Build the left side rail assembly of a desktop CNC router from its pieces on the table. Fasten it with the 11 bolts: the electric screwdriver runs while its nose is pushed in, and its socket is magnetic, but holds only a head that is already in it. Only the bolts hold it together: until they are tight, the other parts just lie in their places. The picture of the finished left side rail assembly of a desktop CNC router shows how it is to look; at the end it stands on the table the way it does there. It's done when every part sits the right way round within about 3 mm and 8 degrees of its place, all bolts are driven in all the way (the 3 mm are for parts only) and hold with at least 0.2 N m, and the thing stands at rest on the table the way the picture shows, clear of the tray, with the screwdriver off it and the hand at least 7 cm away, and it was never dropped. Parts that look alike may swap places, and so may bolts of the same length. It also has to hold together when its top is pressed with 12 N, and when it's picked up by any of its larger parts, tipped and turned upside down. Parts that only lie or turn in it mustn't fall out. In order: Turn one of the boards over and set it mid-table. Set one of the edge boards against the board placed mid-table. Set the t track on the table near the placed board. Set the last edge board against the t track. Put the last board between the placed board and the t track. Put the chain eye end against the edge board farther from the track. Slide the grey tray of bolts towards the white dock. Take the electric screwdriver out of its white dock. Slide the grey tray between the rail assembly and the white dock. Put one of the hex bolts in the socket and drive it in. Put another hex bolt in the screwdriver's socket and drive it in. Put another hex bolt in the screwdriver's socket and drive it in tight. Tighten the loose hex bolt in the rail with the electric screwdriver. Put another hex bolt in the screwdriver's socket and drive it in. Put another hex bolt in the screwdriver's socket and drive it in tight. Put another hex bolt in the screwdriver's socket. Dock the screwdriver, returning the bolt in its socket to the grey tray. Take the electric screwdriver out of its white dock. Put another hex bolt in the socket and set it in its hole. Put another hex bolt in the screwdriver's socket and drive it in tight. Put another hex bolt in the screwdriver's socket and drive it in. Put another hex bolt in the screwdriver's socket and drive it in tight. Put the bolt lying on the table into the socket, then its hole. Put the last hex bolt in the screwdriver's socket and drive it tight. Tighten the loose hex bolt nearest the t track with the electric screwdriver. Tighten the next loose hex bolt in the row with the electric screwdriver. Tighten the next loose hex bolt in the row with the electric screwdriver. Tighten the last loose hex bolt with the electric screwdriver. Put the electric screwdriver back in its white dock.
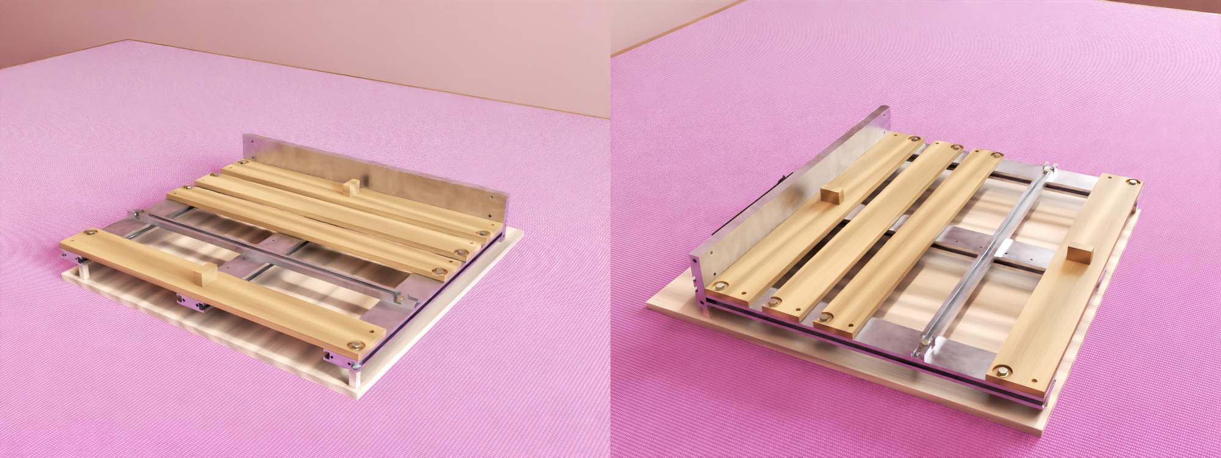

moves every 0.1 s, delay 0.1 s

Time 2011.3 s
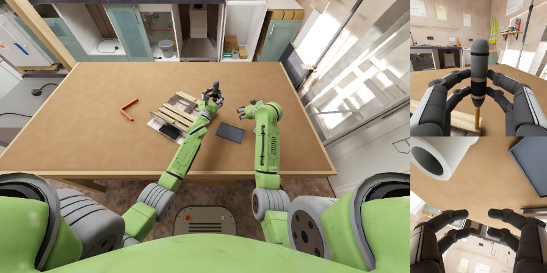C557 R558639383502565576408531476030t518477631i518523631m482523631r482477631e550621263 L511627394536500593593501464024t519520646i518481646m482480646r482520645e459625266 E500558

Re500500500 L499506499i501544472r501458476
L499507499i501544472r501458476
Li501544472r501458476
Li501544472r501458476
Li501544472r501458476
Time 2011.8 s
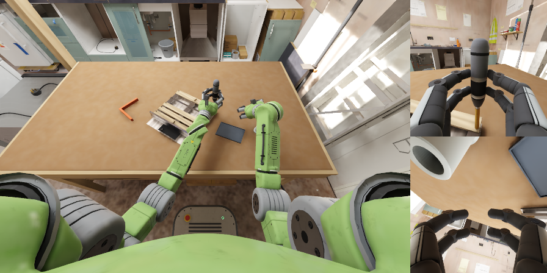C557 R558638383502565576408531476030t518477631i518523631m482523631r482477631e550620263 L511627394536500593593501464024t519520646i518481646m482480646r482520645e459626267 E500558

Li501544472m501544473r501458476
L499507499i501544472m501544473r501458476
Li501544472m501544473r501458476
Li501544472m501544473r501458476
Li501544472m501544473r501458476
Li501544472m501544473r501458476
L499507499i501544472m501544473r501458476
Li501544472m501544473r501458476
Li501544472m501544473r501458476
Li501544472m501544473r501458476
Li501544472m501544473r501458476
Li501544472m501544473r501458476
Li501544472m501544473r501458476
Li501544472m501544473r501458476
Li501544472m501544473r501458476
Li501544472m501544473r501458476
Li501544472m501544473r501458476
Li501544472m501544473r501458476
Lt499470484i501544472m501544473r501458476
Li501544472m501544473r501458476
Li501544472m501544473r501458476
Li501544472m501544473r501458476
L499508499i501544472m501544473r501458476
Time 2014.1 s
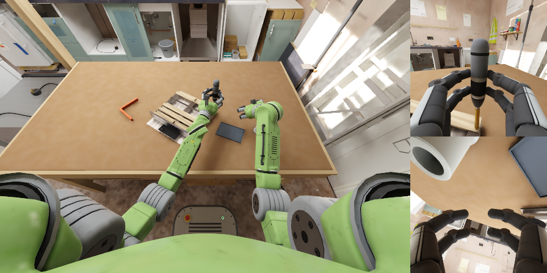C557 R558638383502565576408531476030t518477631i518523631m482523631r482477631e550620263 L511627394536500593593501464024t518520645i518481646m482480646r482520645e459626267 E500558

Li501544472m501544473r501458476
Li501544472m501544473r501458476
L499507499i501544472m501544473r501458476
Li501544472m501544473r501458476
Li501544472m501544473r501458476
Li501544472m501544473r501459476
Li501544472m501544473r501459476
Li501544472m501544473
Li501544472m501544473r501459476
Li501544472m501544473r501459476
Lr501459476
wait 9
Lt500469484
hold
hold
L499504499
L499500499
L499498499
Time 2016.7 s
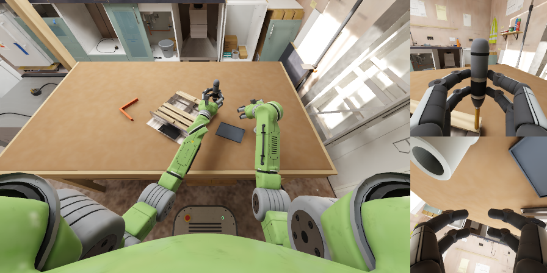C557 R558638383502565576408531476030t518477631i518523631m482523631r482477631e550620263 L511626394536500593593501464024t518520645i518481646m482480646r482520645e459626267 E500558

L499496499
L499496499
hold
hold
hold
